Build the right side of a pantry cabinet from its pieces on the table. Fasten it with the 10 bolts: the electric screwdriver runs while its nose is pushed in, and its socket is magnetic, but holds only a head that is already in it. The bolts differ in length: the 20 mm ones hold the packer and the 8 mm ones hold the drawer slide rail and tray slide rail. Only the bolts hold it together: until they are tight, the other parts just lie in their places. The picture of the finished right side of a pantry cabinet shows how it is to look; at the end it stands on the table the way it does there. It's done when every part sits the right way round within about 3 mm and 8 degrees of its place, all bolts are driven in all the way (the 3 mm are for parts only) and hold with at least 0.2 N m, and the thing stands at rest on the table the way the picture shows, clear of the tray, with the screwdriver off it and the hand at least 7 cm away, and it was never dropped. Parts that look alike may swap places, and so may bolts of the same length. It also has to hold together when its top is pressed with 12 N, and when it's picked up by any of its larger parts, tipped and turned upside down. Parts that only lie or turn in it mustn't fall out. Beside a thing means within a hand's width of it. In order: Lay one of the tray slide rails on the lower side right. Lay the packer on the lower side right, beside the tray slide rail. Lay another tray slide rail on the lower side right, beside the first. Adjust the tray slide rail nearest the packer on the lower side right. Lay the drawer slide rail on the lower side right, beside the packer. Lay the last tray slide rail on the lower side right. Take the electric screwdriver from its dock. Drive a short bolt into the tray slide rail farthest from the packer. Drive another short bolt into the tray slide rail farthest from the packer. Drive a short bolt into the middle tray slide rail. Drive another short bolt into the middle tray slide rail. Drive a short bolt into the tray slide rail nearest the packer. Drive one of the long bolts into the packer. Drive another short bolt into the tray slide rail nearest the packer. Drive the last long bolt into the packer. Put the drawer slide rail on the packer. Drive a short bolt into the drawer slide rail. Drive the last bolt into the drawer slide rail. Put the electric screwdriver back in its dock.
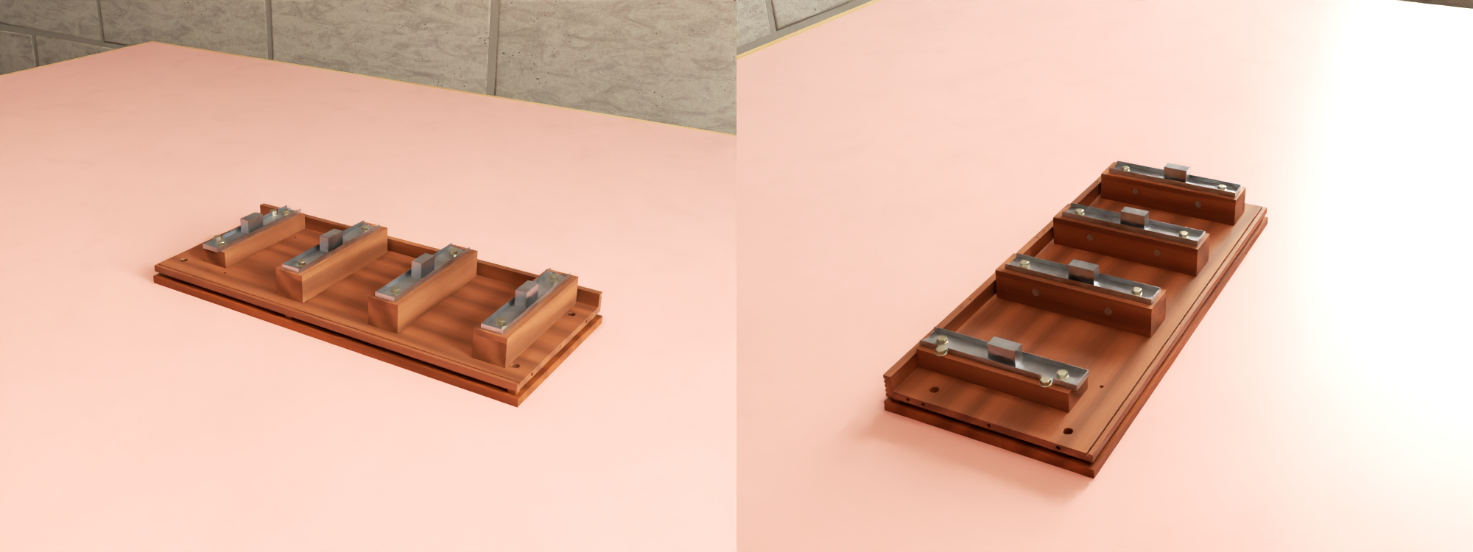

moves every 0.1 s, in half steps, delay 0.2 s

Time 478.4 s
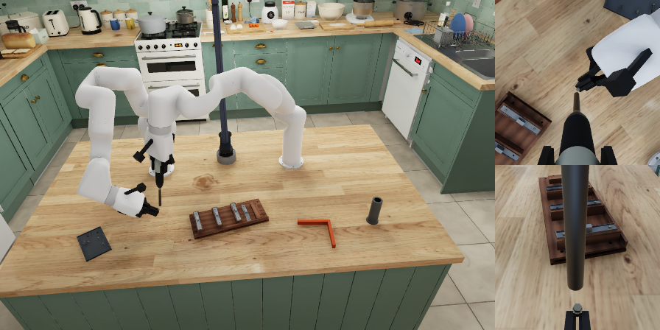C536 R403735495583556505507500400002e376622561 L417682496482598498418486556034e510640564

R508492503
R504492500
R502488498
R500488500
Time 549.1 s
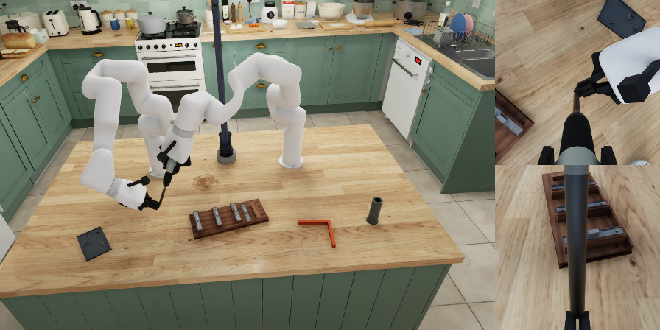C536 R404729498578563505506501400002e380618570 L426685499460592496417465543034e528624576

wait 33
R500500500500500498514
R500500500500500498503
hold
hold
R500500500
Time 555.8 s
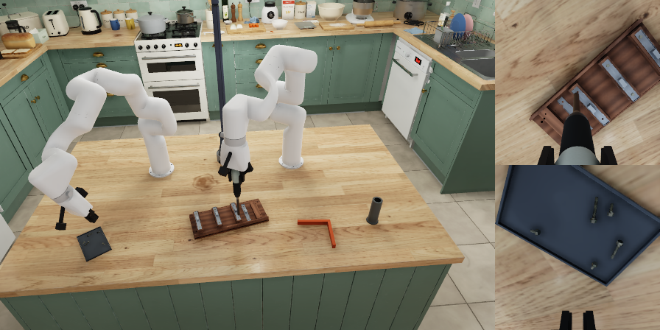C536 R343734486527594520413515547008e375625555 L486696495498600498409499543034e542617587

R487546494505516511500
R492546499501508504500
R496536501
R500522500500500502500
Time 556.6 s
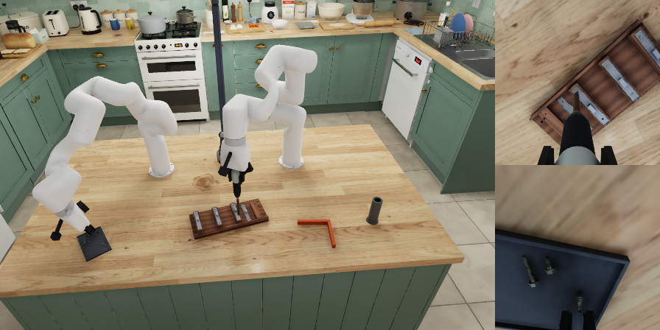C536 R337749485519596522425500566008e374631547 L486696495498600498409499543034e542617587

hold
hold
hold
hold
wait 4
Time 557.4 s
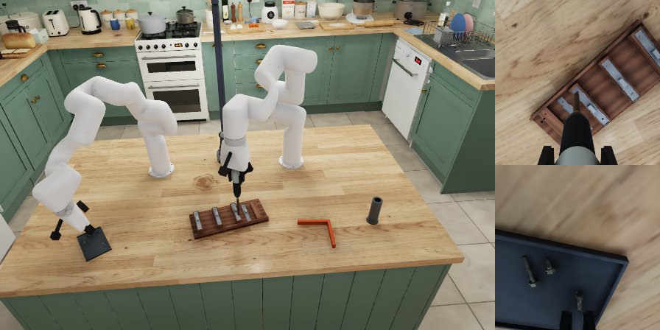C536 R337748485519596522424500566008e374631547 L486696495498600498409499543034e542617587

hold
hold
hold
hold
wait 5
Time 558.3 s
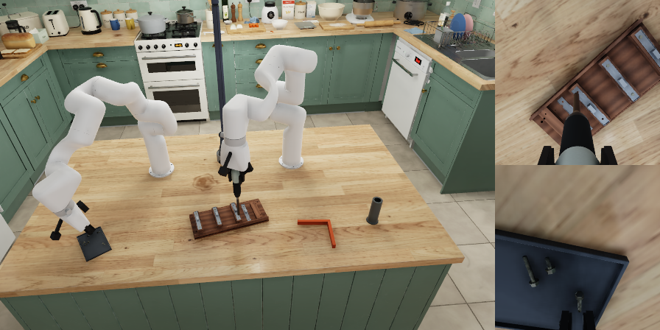C536 R337748485519596522424500566008e374631547 L486696495498600498409499543034e542617587

hold
hold
hold
hold
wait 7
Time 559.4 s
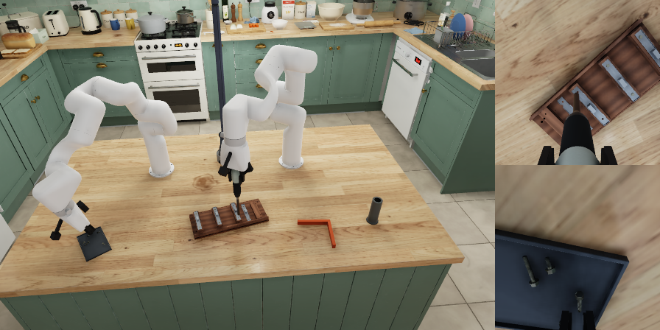C536 R337748485519596522424500566008e374631547 L486696495498600498409499543034e542617587

hold
hold
hold
hold
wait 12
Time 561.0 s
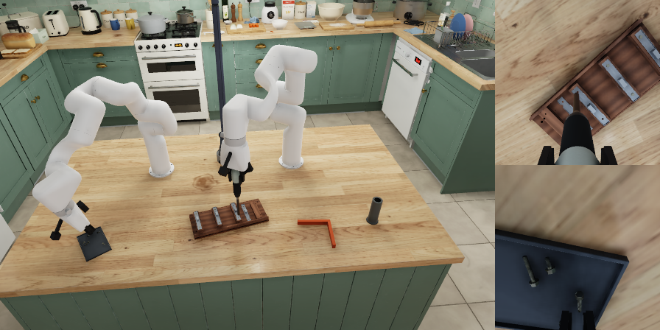C536 R337748485519596522424500566008e374631547 L486696495498600498409499543034e542617587

hold
hold
hold
hold
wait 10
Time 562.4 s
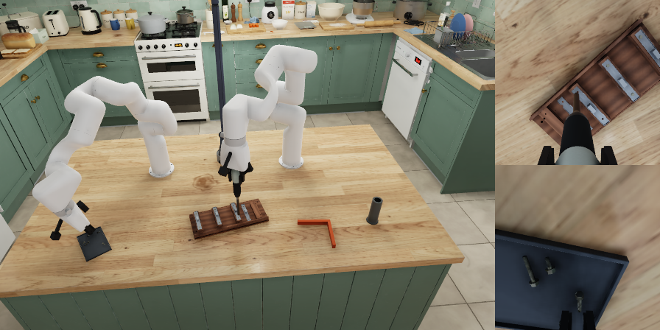C536 R337748485519596522424500566008e374631547 L486696495498600498409499543034e542617587

hold
hold
hold
hold
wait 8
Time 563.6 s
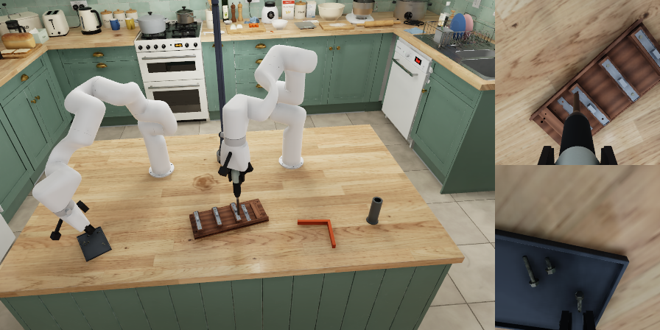C536 R337748485519596522424500566008e374631547 L486696495498600498409499543034e542617587

hold
hold
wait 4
L500502502
L500508502
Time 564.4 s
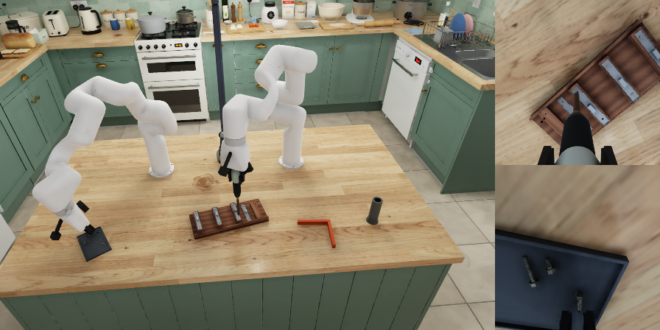C536 R337748485519596522424500566008e374631547 L486696495498600498409499543034e542617587

L498510502
L498510502
L498510502
L500510502
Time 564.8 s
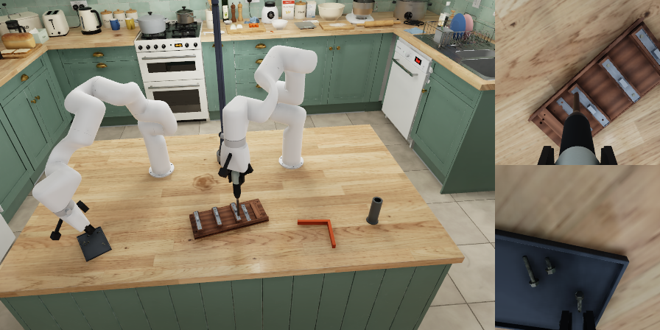C536 R337748485519596522424500566008e374631547 L485698496498600498409499543034e542617587

L500506500
L500504500
L500502498
L500502500
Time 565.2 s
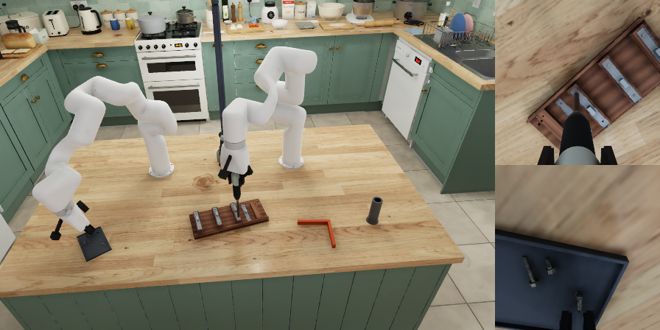C536 R337748485519596522424500566008e374631547 L485700496498600498410499543034e542617587

hold
L500500500
hold
hold
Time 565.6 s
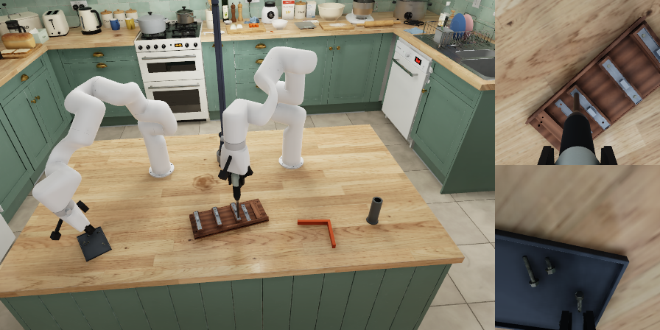C536 R337748485519596522424500566008e374631547 L485700496498600498410499543034e542617587

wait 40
R500502500
R500506502
R500510502 L502500500
R500512502 L504500499
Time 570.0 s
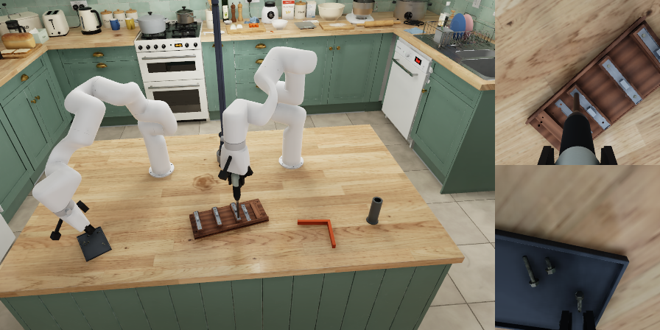C536 R337749485519596522424500566008e374631547 L485700496498600498410499543034e542617587

R500510500
hold
R500504502
L498500500
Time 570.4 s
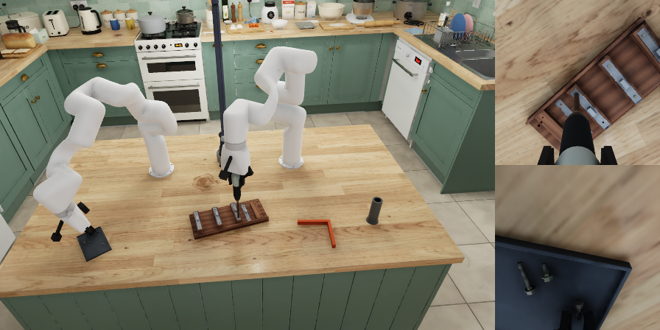C536 R337751485519596522424500566008e374632546 L486700496497600499410498543034e542617587

R500504500 L498502500
hold
hold
hold
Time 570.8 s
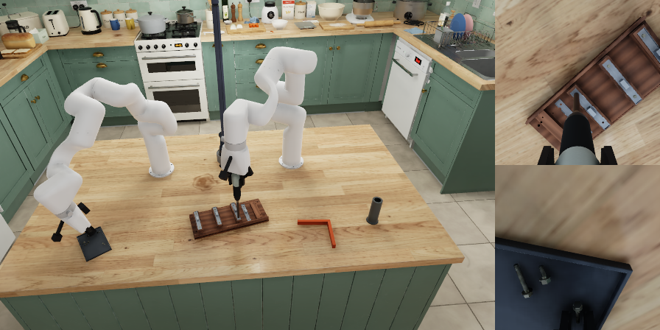C536 R337751485519596522424500566008e374632546 L486700496498600499409499543034e542617587

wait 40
L500504500
L500506500
L500508500
hold
hold
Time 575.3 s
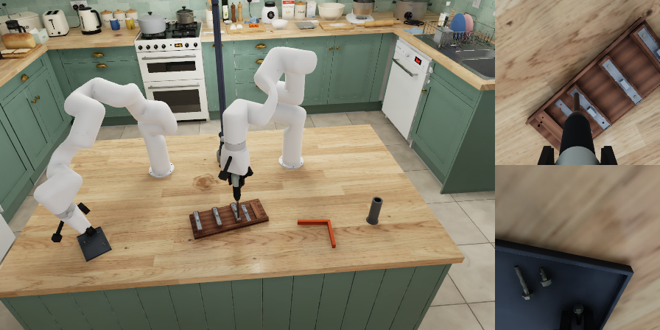C536 R337751485519596522424500566008e374632546 L485700496498600499410499543034e542617586

L500506500
hold
hold
hold
L500508500
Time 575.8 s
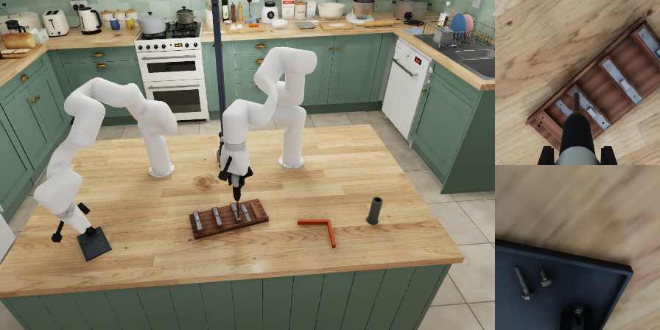C536 R337751485519596522424500566008e374632546 L485701496498600499409499543034e542617586

hold
hold
L500508502
hold
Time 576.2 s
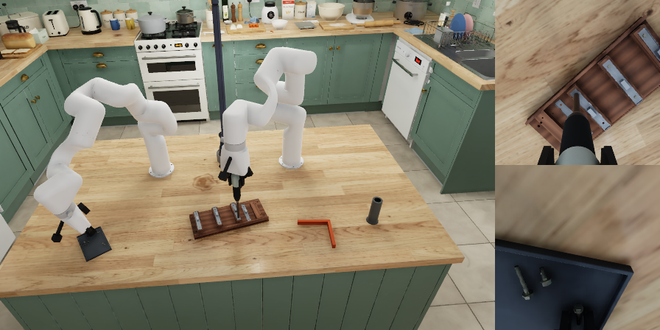C536 R337751485519596522424500566008e374632546 L485701496498600499410499543034e542617586

hold
L500508500
hold
L500510500
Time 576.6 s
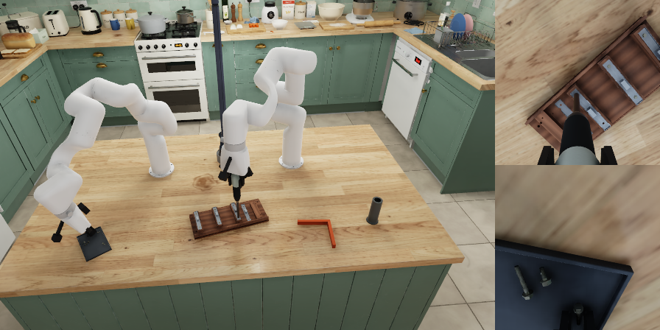C536 R337751485519596522424500566008e374632546 L485701496498600499410499543034e542617586

hold
hold
R500500500500500500492
hold
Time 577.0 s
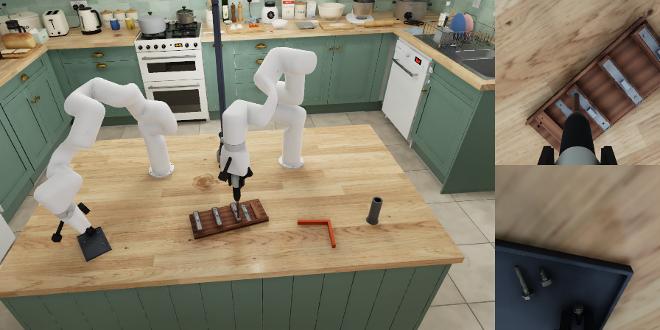C536 R337751485519596522424500566008e374632546 L485701496498600499409499543034e541617586

hold
L502510500
hold
hold
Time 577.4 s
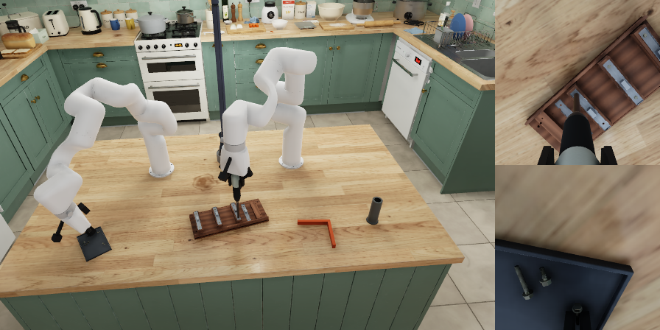C536 R337751485519596522424500566003e374632546 L485701496498600499409499543034e541617586

hold
hold
L500510502
hold
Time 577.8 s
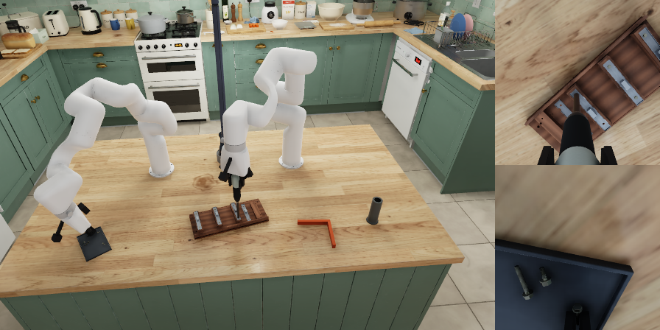C536 R337751485519596522424500566002e374632546 L485701495498600499409499543034e542617586

hold
hold
hold
hold
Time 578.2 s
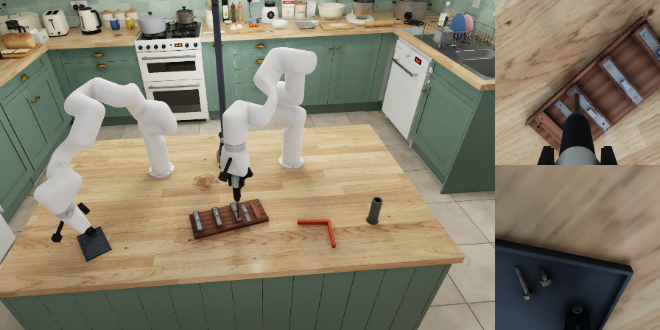C536 R337751485519596522424500566002e374632546 L485702496498600499409499542034e542617586

L500510500
hold
hold
hold
